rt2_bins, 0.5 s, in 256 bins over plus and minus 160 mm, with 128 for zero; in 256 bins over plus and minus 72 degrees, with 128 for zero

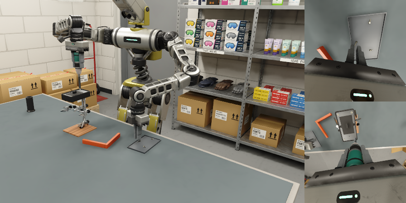R 454 -101 330, 1 0 -100, 0 -100 0, 34. L 470 258 34, 0 0 -100, 37 93 0, 8. Base. Camera 1419 835 595, -83 -44 -33, -48 88 2

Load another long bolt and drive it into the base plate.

0 128 128 125 128 128 128 255 128 128 128 128 128 128 235 128 128 128
